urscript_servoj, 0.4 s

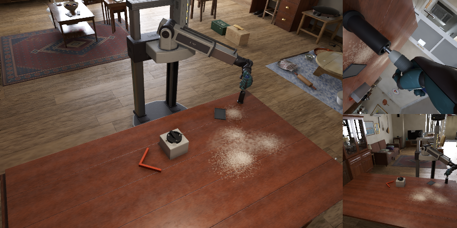R joints -49 72 158 -80 -88 14, 591 289 930, 19 -98 -10, 97 21 -16, 0, tips 34 66 101, 19 35 79, 5 29 74, -9 26 68, -19 28 66. Torso joints 678. Base. Camera 1615 -844 1919, -65 38 -66, 47 88 3
servoj([-0.8536, 1.2625, 0.158, -1.3925, -1.5305, 0.2387])
rq_move(255)
set_thumb([0.034, 0.066, 0.101])
set_index([0.019, 0.035, 0.079])
set_middle([0.005, 0.029, 0.074])
set_ring([-0.009, 0.026, 0.068])
set_little([-0.019, 0.028, 0.066])
set_torso([0.678])
set_base([0.000, 0.000, 0.0000])

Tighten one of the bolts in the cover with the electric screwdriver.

servoj([-0.8414, 1.3730, 0.135, -1.3887, -1.5472, 0.1315])
set_thumb([0.033, 0.070, 0.099])
set_index([0.019, 0.033, 0.076])
set_little([-0.017, 0.029, 0.051])
